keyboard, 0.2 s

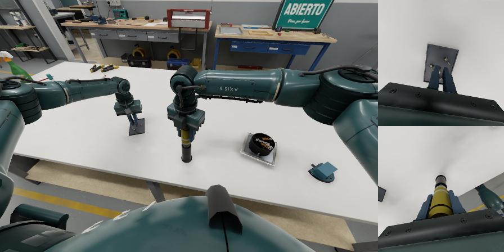R -10 370 318, 0 100 0, 86 0 -51, 37. L -281 483 504, 0 100 0, -98 0 -19, 10. Base. Camera 521, 0 71 70, 100 0 0

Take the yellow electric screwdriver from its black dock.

R> x37
